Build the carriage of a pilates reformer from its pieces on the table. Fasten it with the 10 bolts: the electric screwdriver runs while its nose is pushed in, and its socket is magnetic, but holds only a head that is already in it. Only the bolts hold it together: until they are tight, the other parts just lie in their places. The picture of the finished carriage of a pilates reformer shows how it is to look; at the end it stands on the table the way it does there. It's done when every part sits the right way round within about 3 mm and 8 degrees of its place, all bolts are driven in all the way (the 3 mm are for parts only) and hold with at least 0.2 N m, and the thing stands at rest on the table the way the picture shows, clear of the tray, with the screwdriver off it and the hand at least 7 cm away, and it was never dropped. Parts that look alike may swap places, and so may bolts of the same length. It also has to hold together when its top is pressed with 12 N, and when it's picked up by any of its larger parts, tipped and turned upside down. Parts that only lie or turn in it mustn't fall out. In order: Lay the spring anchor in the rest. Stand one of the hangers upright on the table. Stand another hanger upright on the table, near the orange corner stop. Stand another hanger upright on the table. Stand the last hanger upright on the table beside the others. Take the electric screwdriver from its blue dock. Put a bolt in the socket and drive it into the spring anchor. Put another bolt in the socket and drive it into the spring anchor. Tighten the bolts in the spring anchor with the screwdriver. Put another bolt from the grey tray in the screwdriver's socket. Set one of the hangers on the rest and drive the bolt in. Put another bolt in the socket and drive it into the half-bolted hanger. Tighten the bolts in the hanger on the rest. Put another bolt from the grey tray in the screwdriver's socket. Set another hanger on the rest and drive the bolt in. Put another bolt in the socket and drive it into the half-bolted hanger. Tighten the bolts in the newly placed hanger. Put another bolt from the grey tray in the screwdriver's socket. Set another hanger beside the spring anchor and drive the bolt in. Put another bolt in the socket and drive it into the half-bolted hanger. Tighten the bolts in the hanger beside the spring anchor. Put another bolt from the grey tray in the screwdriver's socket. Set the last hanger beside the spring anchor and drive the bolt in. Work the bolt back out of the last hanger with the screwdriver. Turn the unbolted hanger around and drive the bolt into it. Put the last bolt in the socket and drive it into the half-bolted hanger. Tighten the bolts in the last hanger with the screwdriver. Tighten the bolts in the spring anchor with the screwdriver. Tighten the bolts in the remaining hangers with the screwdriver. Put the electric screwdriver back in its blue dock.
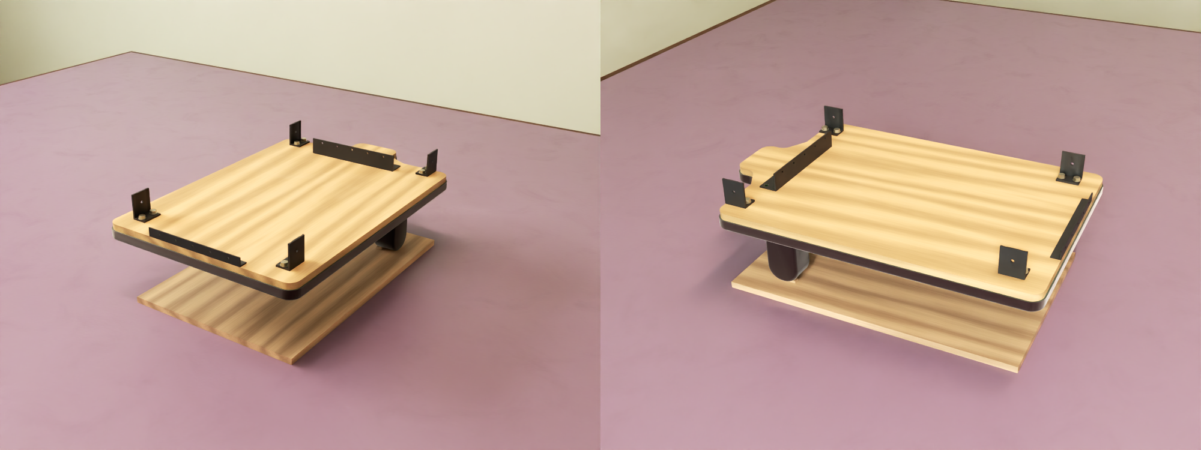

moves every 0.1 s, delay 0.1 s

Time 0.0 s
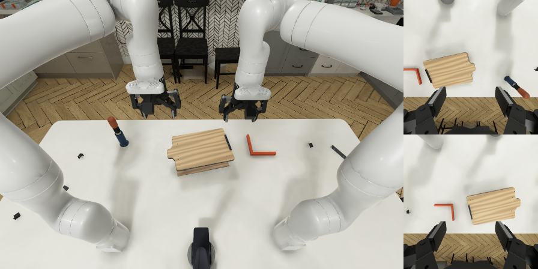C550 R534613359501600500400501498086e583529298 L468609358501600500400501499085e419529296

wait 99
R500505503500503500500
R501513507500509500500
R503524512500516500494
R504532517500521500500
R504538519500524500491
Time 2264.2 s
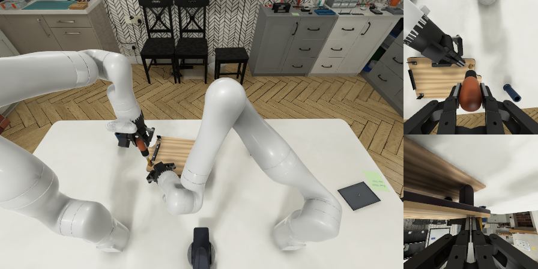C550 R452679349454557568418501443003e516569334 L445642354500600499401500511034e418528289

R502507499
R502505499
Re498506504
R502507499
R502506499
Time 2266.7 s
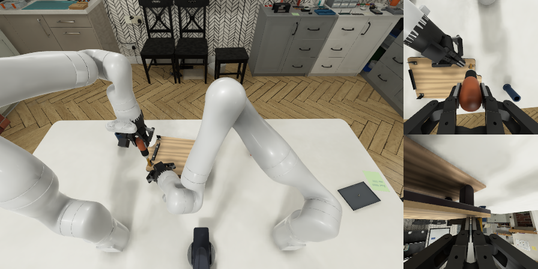C550 R452679350454557568417500444003e516569335 L445641354500600499401500511034e418528289

hold
hold
hold
R502505498
hold
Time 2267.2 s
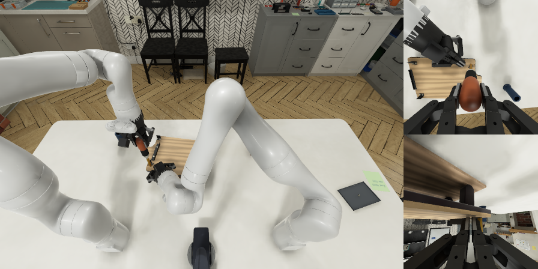C550 R452679350454557568417501444003e516569335 L445642354500600499401501511034e418528289

R501507498
hold
hold
R501505498
hold
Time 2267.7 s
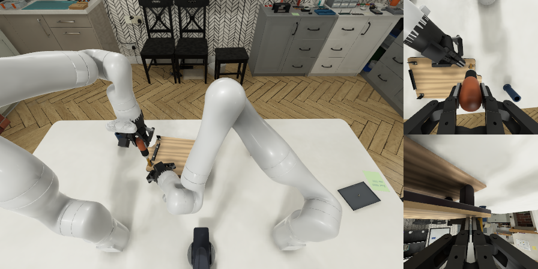C550 R452679350454557568417501444003e516569334 L445642354500600499401501511034e418528289

R501507499
hold
hold
R502505498
hold
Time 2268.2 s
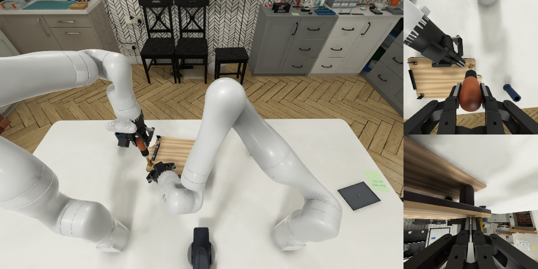C550 R452679350454557568417501444004e516569335 L445642354501600499401501511034e418528289

R501507498
hold
hold
R502505498
R501507498
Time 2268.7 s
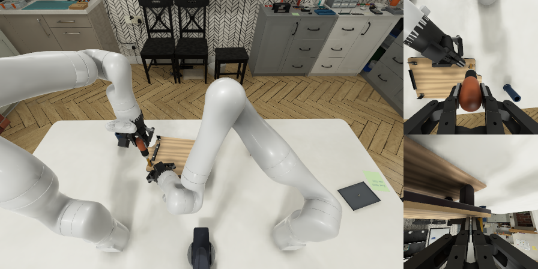C550 R452679350454557568417501444003e516569334 L445642354501600499401501511034e418528289

hold
hold
R502505498
R501507498
hold
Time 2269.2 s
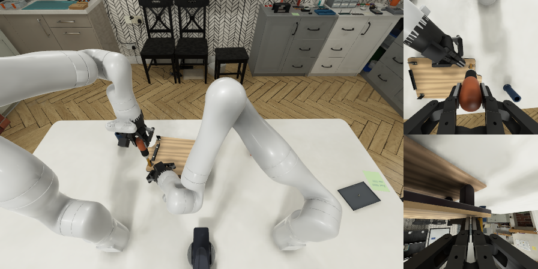C550 R452679350454557568417501444003e516569334 L445641354501600498401501511034e418528289

hold
hold
R502505497
hold
hold
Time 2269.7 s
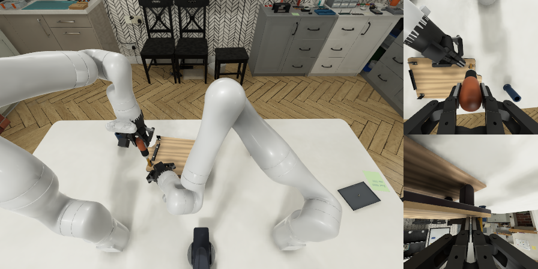C550 R452679349454557568417501444003e515569334 L445641354501600498401501511034e418528289

R501508499
hold
hold
R502505498
R501507498
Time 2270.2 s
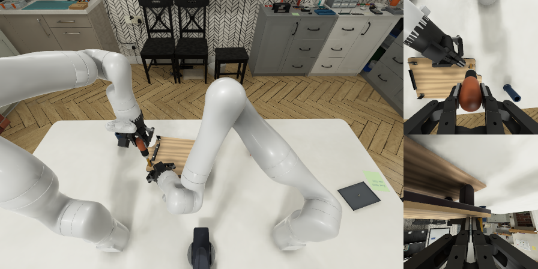C550 R452679350454557568417500444003e516569334 L445642354501600499401501511034e418528289

hold
hold
R502507498
hold
hold
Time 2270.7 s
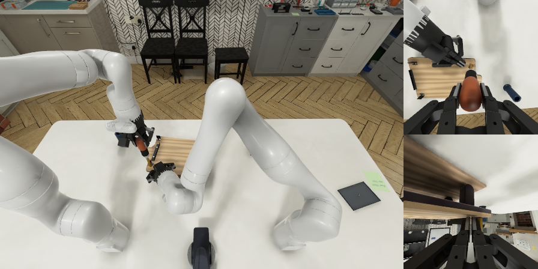C550 R452679350454557568417501444003e516569334 L445642354501600498401501511034e418528289

hold
hold
hold
R502505498
R502507498
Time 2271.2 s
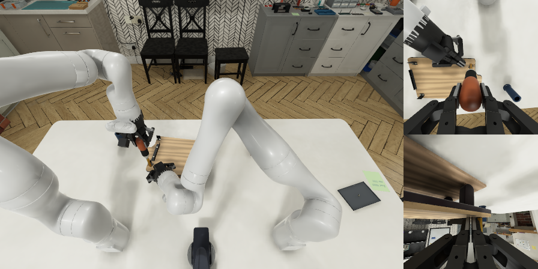C550 R452679350454557568417501444003e515569334 L445641354501600499401501511034e418528289

hold
hold
R501507498
R502505498
R501507498
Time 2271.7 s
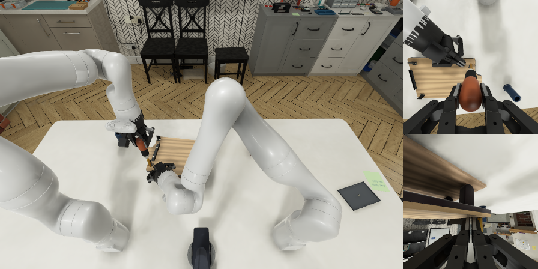C550 R452679350454557568417501444003e516569334 L445642354501600499401501511034e418528289

hold
hold
R502505497
R502507498
hold
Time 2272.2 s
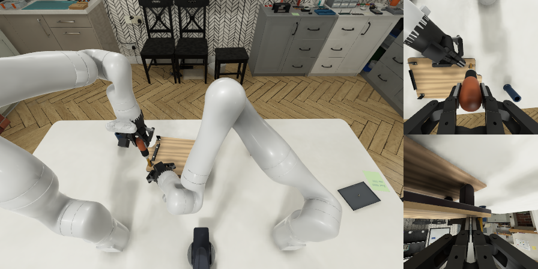C550 R452679350454557568417501444003e516569334 L445641354501600498401501511034e418528289

hold
hold
R502505498
R501507498
R501505498
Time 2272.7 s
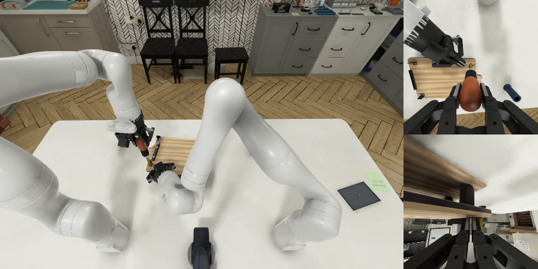C550 R452679350454557568417501444003e516569334 L445641354501600499401501511034e418528289

R501508498
hold
hold
hold
hold
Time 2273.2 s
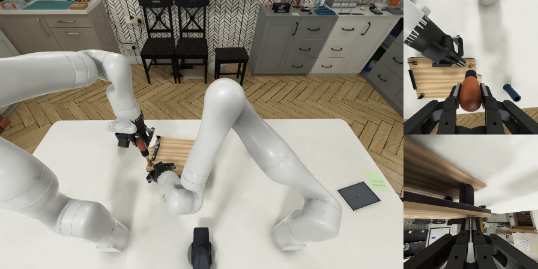C550 R452679350454557568417501444003e515570334 L445642354501600499401501511034e418528288

R502505498
hold
R501508498
R501508498
hold
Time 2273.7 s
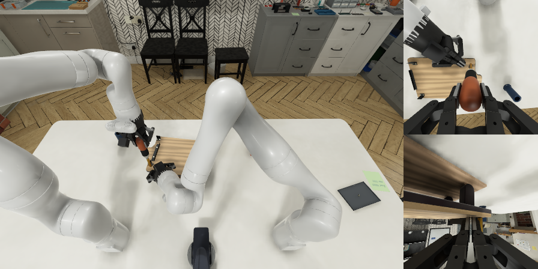C550 R452679350454557568417500444003e516569334 L445642354501600499401501511034e418528289

hold
hold
hold
R501509498
L501495501
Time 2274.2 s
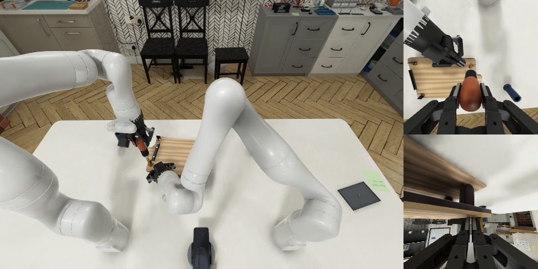C550 R452679350454557568417501444003e516569334 L445642354501600499401501511034e418528289

R502508497
R503509497 L501494501
R502512498
R501513498
R502511497 L500494500
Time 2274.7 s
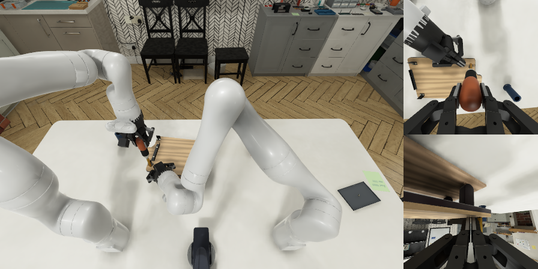C550 R452679350454556568417500444002e515569334 L445642354501600499401501511034e418528289

hold
hold
hold
hold
R503511498
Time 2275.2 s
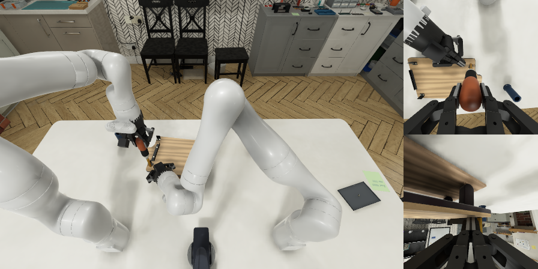C550 R452679350454556568417501444000e515570334 L445642354501600499401501511034e418528288

hold
hold
hold
hold
hold
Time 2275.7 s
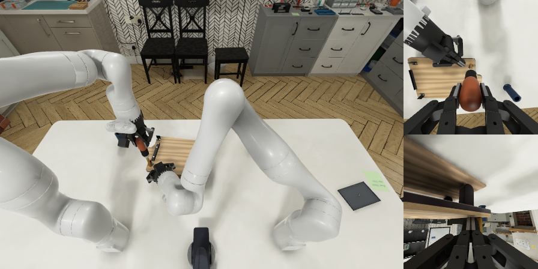C550 R452679350453556568418500443000e515570334 L445642354501600499401501511034e418528288

hold
hold
hold
hold
hold
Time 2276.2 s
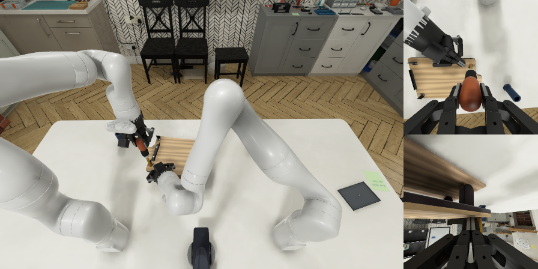C550 R452679350453556568417500444000e515570334 L445642354501600499401501511034e418528288

hold
hold
hold
hold
hold
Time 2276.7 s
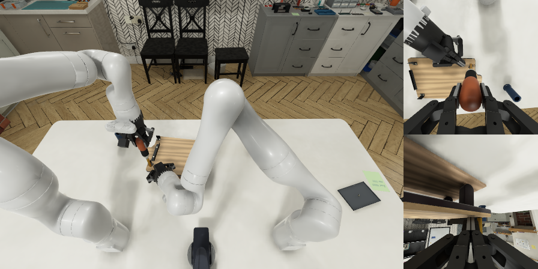C550 R452679350454556568417500443000e515570334 L445642354501600499401501511034e418528288

hold
hold
hold
hold
hold
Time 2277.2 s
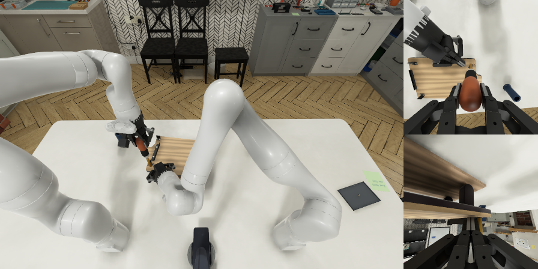C550 R452679350453556569417500444000e515570334 L445642354501600499401501511034e418528288

hold
hold
hold
hold
hold
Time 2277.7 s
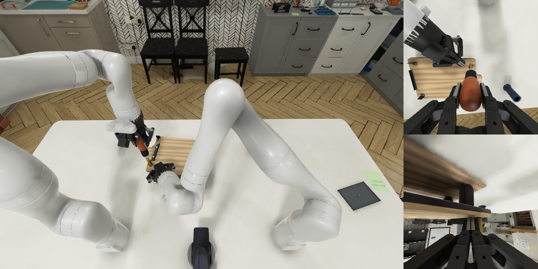C550 R452679350453556568417500443000e515570334 L445642354501600499401501511034e418528288

hold
hold
hold
hold
hold
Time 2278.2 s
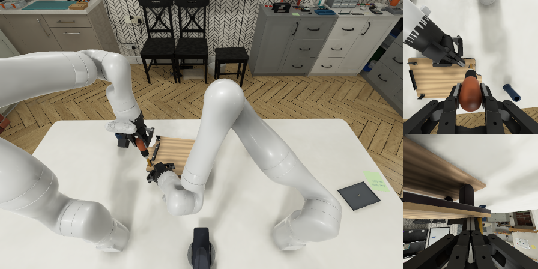C550 R452679350453556568417500444000e515570334 L445642354501600499401501511034e418528288

hold
hold
hold
hold
hold
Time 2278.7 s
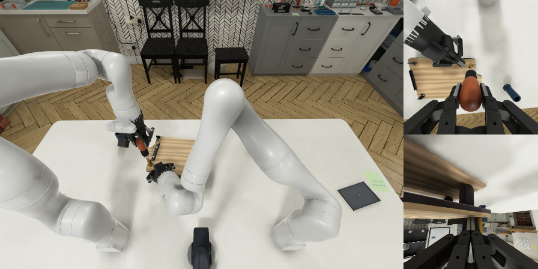C550 R452679350454556568417500444000e515570334 L445642354501600499401501511034e418528288

L501494501500497500500
L501494501500493500500
L501494501500488500500
L501494501500483500500
L501494501500480500500
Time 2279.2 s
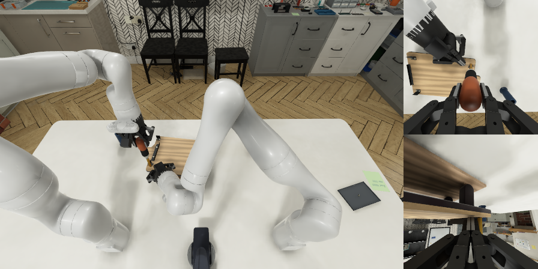C550 R452679350454556568417500444000e515570334 L445641354501600499400501501034e418528288

L500495501500479500500
L500495501500479500500
L500494502500478499500
L501494501500478500500
L501494501500478500500
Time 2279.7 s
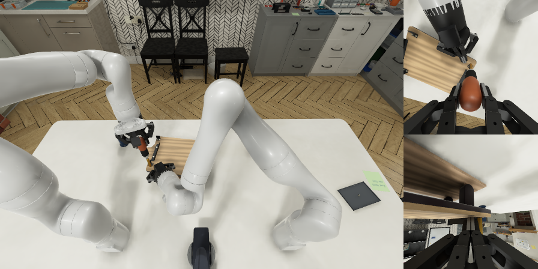C550 R452679350454556568417500444000e515570334 L445642355501600499407501464034e418528288

L501494501500478499500
L501494501500478499500
L501494501500479499500
L501495501500479499500
L501495501500479499500
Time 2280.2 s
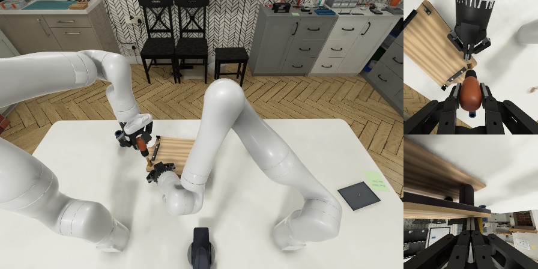C550 R452679350454556568417500444000e515570334 L444642355501600500431500427034e418528288

L501494501500478499500
L501494501500478499500
L501494501500479499500
L501494501500479499500
L502493501500478499500
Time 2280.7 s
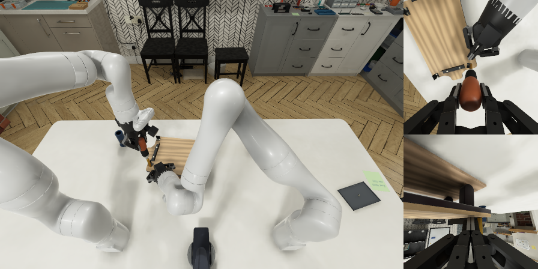C550 R452679350454556568417501443000e515570334 L444642355501600500465500406034e418528288

L502494501500478499500
L501494501500479499500
L501494501500479499500
L501494501500479499500
L501493501500479499500
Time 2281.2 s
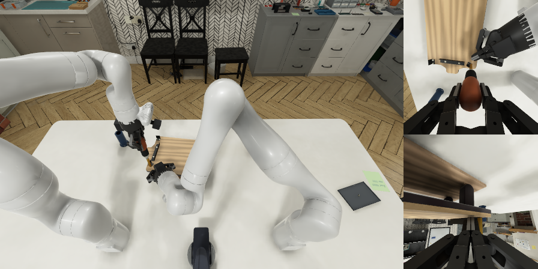C550 R452679350454556568417501444000e515570334 L444642355500600500501500400034e418528288

L501493501501478499500
L501494501501478499500
L501494501500478499500
L501494501500479499500
L502494501500479499500
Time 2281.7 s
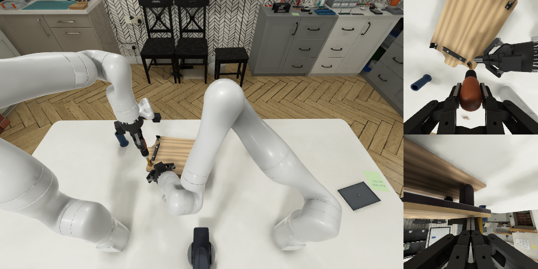C550 R452679350454556569417501444000e515570334 L444641355500600501544501410034e418528288

L502494501500479499500
L502494501500479499500
L501494501501478499500
L502493501501478499500
L501494501501479499500
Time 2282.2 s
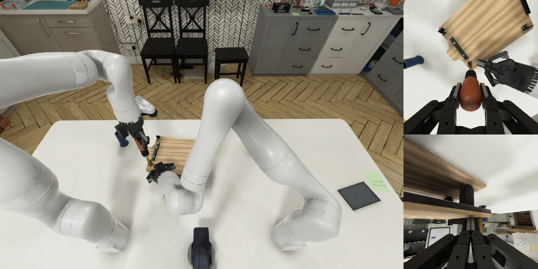C550 R452679350454556568417501444000e515570334 L443642355499600501576501435034e418528288

L501494501500481499500
L501494501500484499500
L501494501500488499500
L501494501500493499500
hold
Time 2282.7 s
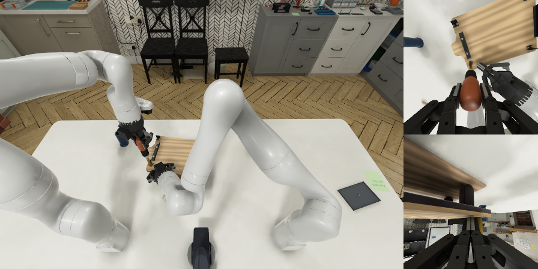C550 R452679350454556569417501444000e515570334 L443642355499600501591502459034e418528287

hold
hold
hold
hold
hold
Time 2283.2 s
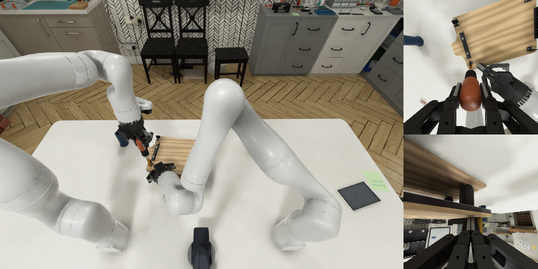C550 R452679350454556568417501444000e515570334 L443642355499600501592501460034e418528288

hold
hold
hold
hold
hold
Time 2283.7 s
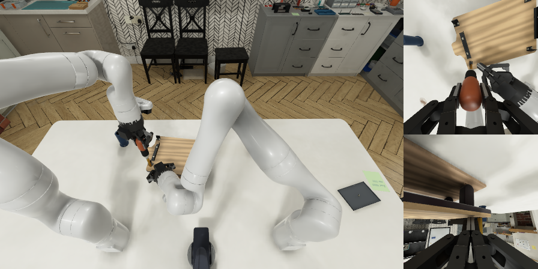C550 R452679350454556568417501444000e515570334 L443642355499600501592501460034e418528288

hold
hold
hold
hold
hold
